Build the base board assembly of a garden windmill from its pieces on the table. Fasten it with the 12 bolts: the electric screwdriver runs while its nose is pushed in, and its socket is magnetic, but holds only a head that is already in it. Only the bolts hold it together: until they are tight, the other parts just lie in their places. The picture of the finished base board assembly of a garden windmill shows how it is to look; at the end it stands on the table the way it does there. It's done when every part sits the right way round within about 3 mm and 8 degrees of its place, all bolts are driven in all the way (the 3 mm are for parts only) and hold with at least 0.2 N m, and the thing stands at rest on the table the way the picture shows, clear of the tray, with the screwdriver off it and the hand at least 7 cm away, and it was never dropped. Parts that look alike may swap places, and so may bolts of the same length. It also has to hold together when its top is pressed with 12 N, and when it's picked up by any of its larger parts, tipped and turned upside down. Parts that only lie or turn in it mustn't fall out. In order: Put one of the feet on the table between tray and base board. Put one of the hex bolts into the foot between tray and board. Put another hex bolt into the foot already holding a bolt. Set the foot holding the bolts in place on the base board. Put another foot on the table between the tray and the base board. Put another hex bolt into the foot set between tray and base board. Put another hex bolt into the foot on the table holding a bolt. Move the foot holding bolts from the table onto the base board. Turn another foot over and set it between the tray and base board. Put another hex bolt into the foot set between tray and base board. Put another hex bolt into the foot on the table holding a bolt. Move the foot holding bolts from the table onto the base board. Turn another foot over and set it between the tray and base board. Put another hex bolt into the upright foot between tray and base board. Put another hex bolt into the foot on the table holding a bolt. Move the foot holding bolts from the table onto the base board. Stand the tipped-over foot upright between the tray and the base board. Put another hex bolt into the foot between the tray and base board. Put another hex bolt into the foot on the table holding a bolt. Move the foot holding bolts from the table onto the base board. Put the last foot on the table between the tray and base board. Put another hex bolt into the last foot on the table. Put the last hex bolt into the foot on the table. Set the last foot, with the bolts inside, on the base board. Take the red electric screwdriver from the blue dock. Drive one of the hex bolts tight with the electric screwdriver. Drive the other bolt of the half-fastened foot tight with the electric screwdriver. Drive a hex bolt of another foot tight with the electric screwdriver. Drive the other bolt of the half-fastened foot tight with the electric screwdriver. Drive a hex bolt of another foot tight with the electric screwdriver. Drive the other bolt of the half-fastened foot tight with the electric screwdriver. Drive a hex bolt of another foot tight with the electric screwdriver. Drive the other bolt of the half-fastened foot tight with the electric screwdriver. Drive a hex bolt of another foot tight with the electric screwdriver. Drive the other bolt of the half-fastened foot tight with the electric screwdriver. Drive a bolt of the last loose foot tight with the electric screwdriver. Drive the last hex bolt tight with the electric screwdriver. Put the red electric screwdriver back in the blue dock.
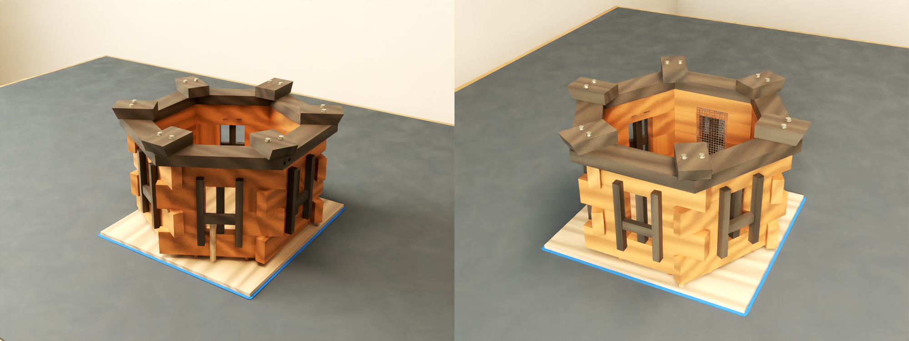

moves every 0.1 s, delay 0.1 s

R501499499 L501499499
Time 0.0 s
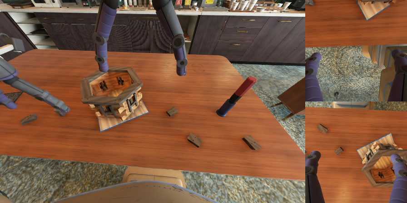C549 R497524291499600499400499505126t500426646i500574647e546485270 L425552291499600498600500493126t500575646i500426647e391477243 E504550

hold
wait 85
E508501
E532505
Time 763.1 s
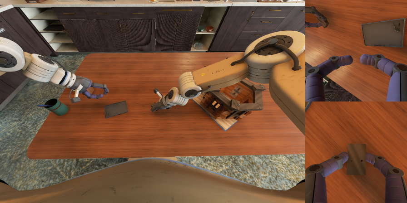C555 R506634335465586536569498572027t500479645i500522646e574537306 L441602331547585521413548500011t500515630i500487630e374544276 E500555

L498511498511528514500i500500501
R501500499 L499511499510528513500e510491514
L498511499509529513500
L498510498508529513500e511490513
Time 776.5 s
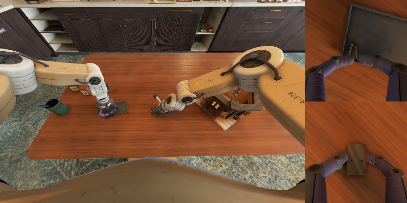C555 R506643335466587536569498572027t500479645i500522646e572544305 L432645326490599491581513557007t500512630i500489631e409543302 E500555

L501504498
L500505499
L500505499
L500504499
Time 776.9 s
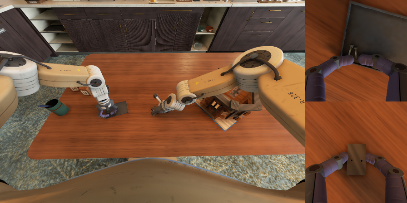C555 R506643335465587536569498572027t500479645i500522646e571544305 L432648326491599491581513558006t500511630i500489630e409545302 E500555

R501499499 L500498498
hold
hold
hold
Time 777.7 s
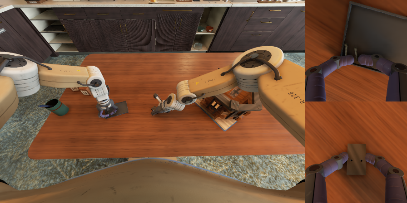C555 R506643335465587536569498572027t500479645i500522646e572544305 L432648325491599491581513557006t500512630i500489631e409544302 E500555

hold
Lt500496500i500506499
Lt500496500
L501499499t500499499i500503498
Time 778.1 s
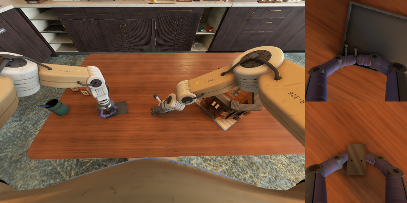C555 R506643335466587536569498572027t500479645i500522646e572544305 L432648325491599491581513557000t500507630i500493631e409544302 E500555

Lt500497497i500506496
Li500507495
Ri500462480 Li500507496
hold
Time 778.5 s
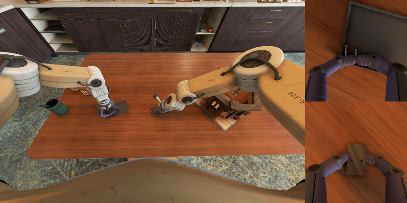C555 R506643335465587536569498572027t500479645i500522646e572544305 L432648325491599491581513557000t500508630i500494631e409545302 E500555

hold
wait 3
Le499506499
L501499499
L502499499
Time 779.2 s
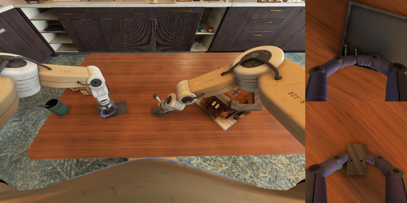C555 R506642335465587536569498572027t500479645i500522646e572543306 L432648325491599491581513558000t500508629i500494631e409545302 E500555

L505498500
L508498501
L510498501
L509498501
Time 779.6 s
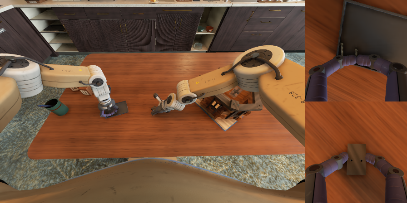C555 R506642335465587536569498572027t500479645i500522646e572543306 L434647326491599491581513558000t500508629i500494631e411546302 E500555

L508498501
L505498501
hold
hold
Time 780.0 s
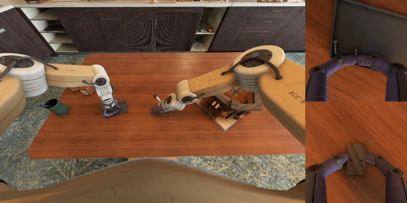C555 R506642335465587536569498572027t500479645i500522646e572543306 L437647327491599491581513557000t500508629i500494631e413546303 E500555

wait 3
Lt500498499i500503498
Lt500501500i500499500
Lt500503500i500498500
Li500495500
Lt500502500i500496500
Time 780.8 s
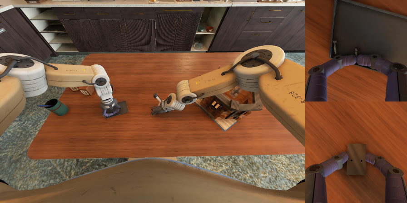C555 R506642335465587536569498572027t500479645i500522646e572543306 L437647327491599491581513557001t500510629i500492631e413546303 E500555

hold
L501497498
L501494498
L500489500
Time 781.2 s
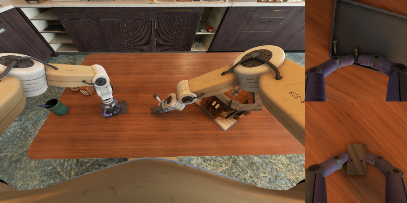C555 R506642335465587536569498572027t500479645i500522646e572543306 L437647327491599491581513557005t500511630i500489631e413545303 E500555

L499486502
L498484502
L498485502
L499488502
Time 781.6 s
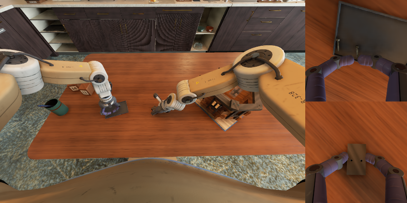C555 R506642335465587536569498572027t500479645i500522646e572543306 L436642328491599491581513557005t500511630i500489631e411542303 E500555

hold
L500497499
hold
hold
hold
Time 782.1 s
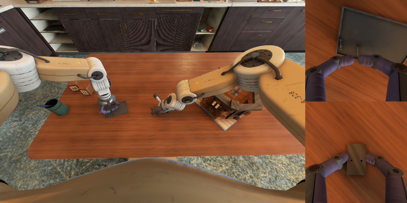C555 R506642335465587536569498572027t500479645i500522646e572543306 L436640328491599491581513557005t500511630i500489631e411541303 E500555

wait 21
L500499499501500499500
L500502499502501498500
L499505499503502496500
L499509500504502494500
L499511500505502494500
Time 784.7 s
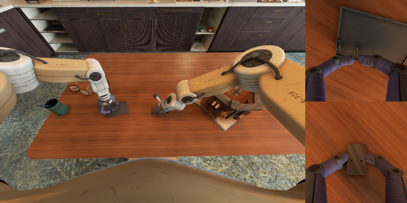C555 R506642335465587536569498572027t500479645i500522646e572543305 L435642329494600494582508556005t500511630i500489631e407542301 E500555

L499510500504501495500
L500508500502501497500
L500507499
L501505499
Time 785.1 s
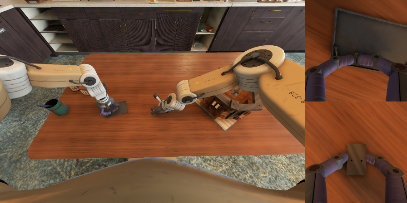C555 R506642335466587536569498572027t500479645i500522646e572543306 L435647329500600498584501555005t500511630i500489631e404545300 E500555

L500502499
hold
hold
hold
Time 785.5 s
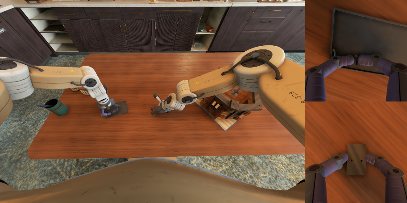C555 R506642335466587536569498572027t500479645i500522646e572543306 L435648329500600498584501555005t500511630i500489630e404546300 E500555

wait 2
Lt500501501
Lt500495500i500505500
hold
L501499499i500505500
Lt500501500i500501500
Lt500499499i500504498
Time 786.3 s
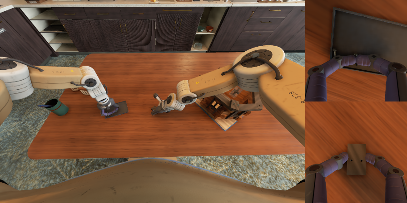C555 R506642335466587536569498572027t500479645i500522646e572543306 L435648329500600498584501555000t500507630i500492631e404546300 E500555

Lt500498498i500504497
Li500504497
Li500504498
Lt500497499
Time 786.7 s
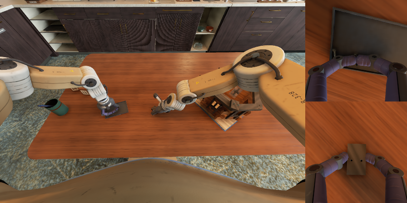C555 R506642335466587536569498572027t500479645i500522646e572543306 L435648329500600498584501555000t500507629i500493630e404546300 E500555

Li500505498
Lt500496498i500506497
Li500507497
Li500507496
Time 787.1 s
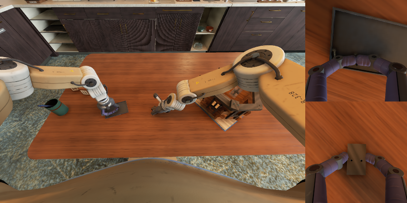C555 R506642335466587536569498572027t500479645i500522646e572543306 L435648329500600498584501555000t500507629i500493630e404546300 E500555

Le499507498
hold
L500495498
L500488498
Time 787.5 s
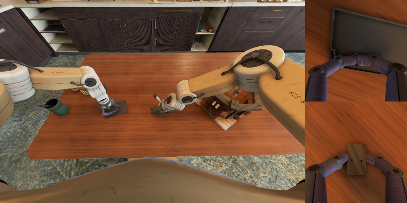C555 R506642335466587536569498572027t500479645i500522646e572543306 L435648329500600498584501555000t500507629i500494630e403547299 E500555

L501483499
L501483499
L501488499
hold
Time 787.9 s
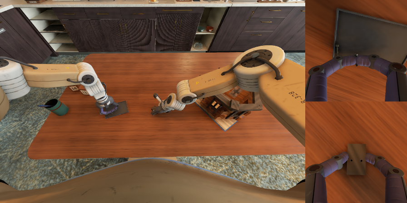C555 R506642335466587536569498572027t500479645i500522646e572543306 L435642329500600498584501555000t500507629i500494630e402544299 E500555

hold
hold
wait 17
Rt500522491i500466484
Rt500509497i500485495 L502493499
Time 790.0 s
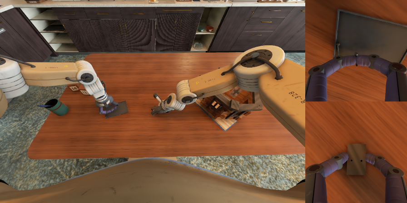C555 R506642335466587536569498572027t500479645i500522646e572543306 L435642329500600498584501555000t500507629i500494630e402543299 E500555

Rt500499500i500501500 L504487499501499500500
R500496499t500497500i500503500 L507486500501491498500
R500493499t500496500i500504500 L510489500501481496500
R500485499t500491500i500508500 L513493500501473494500
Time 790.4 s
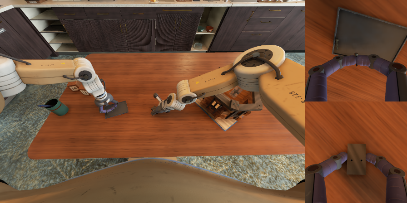C555 R506641335466587536569498572035t500474646i500526646e572542306 L438637329504600500572497569000t500507629i500494630e400542299 E500555

R502478499 L516496499501470493500
R506472499 L518497500501468492500
R512469500i500502500 L519497501500468492500
R519468500 L520497501499467491500
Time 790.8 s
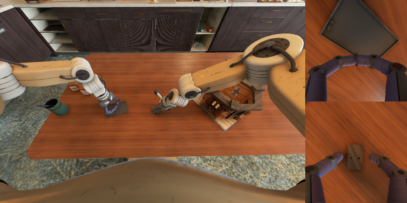C555 R508631335465587536569498572048t500468646i500532646e576534306 L445636330513599504539491592000t500507629i500494630e398545297 E500555

R524470499 L519497501498468491500
R526471499 L518497500498469491500
R527472499 L519497499497468490500
R527472499 L519497500496468489500
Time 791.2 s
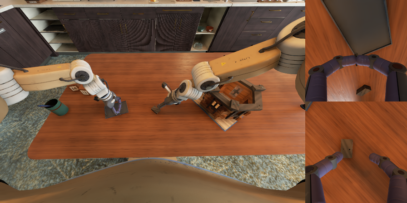C555 R518619335465587536569498572048t500467646i500532646e587524303 L453636331523597510493492599000t500507629i500494630e397550296 E500555

R527472499 L519498501495469489500
R526472499 L518498501494470490500
R525473498e523479486 L519498501494470489500e501508498
R523475498 L519497501493469488500
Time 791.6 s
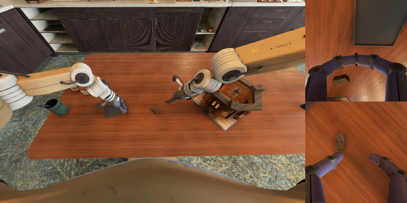C555 R529608335465587536569498572048t500467646i500532646e598515298 L462635332533593514450504587000t500507629i500494630e396554294 E500555

R519479499 L518497500492470488500
R514485500e516498492 L518497501492470488500
R509490500 L519498501491470487500
R505495499 L520498500490470487500
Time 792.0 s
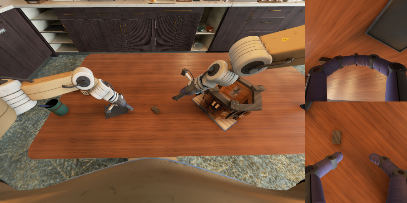C555 R535602335465587536569498572048t500467646i500532646e605513294 L470635333541589519421524556000t500507629i500494630e396559293 E500555

L519498499490472487500
L519497500489472486500
L519497501488472486500
L518498501487473486500
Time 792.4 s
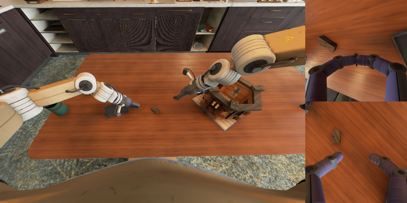C555 R536602335465587536569498572048t500467646i500532646e605513294 L479634334550584524413549510000t500507629i500494630e398566290 E500555

L519498501487473485500
L518498500486474485500
L518497500486474485500
L518497501485475485500
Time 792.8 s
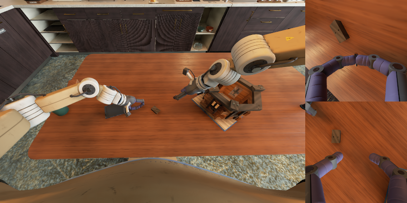C555 R536602335465587536569498572048t500467646i500532646e605513294 L486633335557578528429563468000t500507629i500494630e400572288 E500555

L518497501485476485500i500506497
L519498501483476484500t500498499i500504498
L518498501483476484500
L519498501482477483500
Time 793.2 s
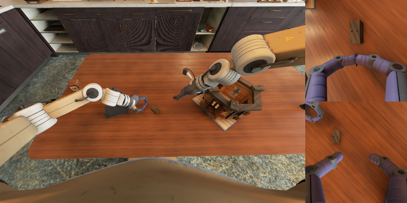C555 R536602335465587536569498572048t500467646i500532646e605513294 L494633336563571530461563433000t500507629i500494630e403579284 E500555

L519498500482477483500
L519498500482478483500
L518498500481479483500e511514492
L518497501481480482500
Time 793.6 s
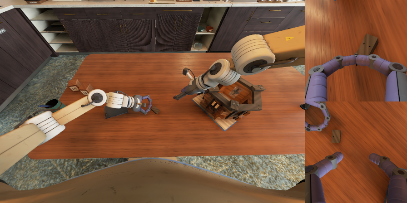C555 R536602335465587536569498572048t500467646i500532646e605513294 L501633337569565532495549413000t500507629i500494630e407586281 E500555

L518497501480480482500
L517498500480481483500
L517500500479482482500
L515505500482484484500
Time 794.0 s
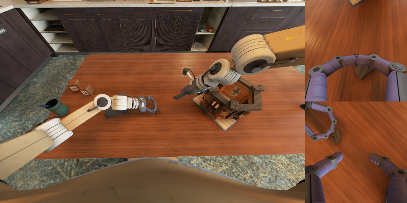C555 R536602335465587536569498572048t500467646i500532646e605513294 L508633338575556534529518406000t500507629i500494630e413592276 E500555

L513510500485487487500
L508513499491493492500
L504514499
L501510500
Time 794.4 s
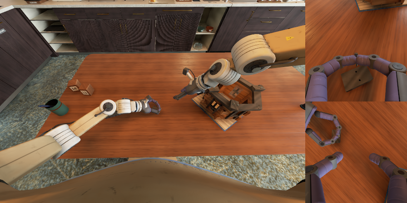C555 R536602335465587536569498572048t500467646i500532646e605513294 L512638338578552535541500409000t500507629i500494630e418596273 E500555

L500503499500499500500
hold
hold
hold
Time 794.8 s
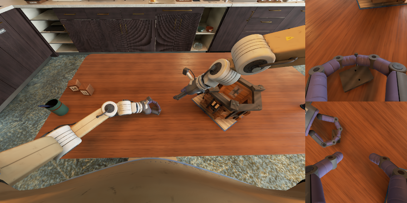C555 R536602335465587536569498572048t500467646i500532646e605513294 L512639338578552535542500409000t500507629i500494630e419596272 E500555

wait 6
Lt500497499
L500499499
L498500499
L496502498
L495503498
L496502498
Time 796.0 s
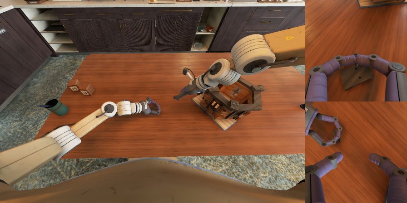C555 R536602335465587536569498572048t500467646i500532646e605513294 L511640338578552535542500409000t500506630i500494630e418596272 E500555

L498500499
hold
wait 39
L500500499
L499502499
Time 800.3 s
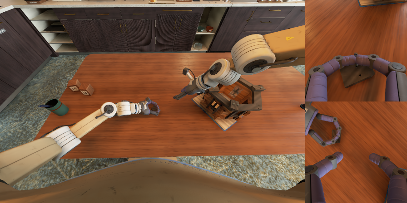C555 R536602335465587536569498572048t500467646i500532646e605513294 L511641338578552535542500409000t500506630i500494630e418596272 E500555

L499503499501500499500
L499502499502500496500
L499500498503500493500t500497498
L498500498504500491500i500505497
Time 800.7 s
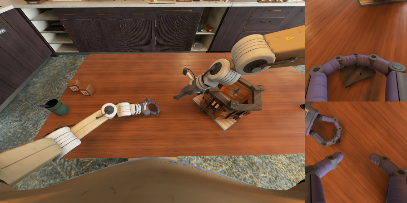C555 R536602335465587536569498572048t500467646i500532646e605513294 L511642338580548536541500409000t500506630i500494630e418597270 E500555

L498500499505500490500t500496498i500506497
L498501499506500488500t500496497i500507496
L498502498506500487500
L498503498506500487500
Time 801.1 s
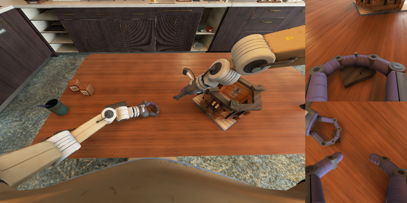C555 R536602335465587536569498572048t500467646i500532646e605513294 L510642338586533539541500409000t500506630i500494630e419599267 E500555

L498503498505500489500t500497499i500504498
Lt500499500i500501500
Lt500502500i500498500
Lt500504500i500496500
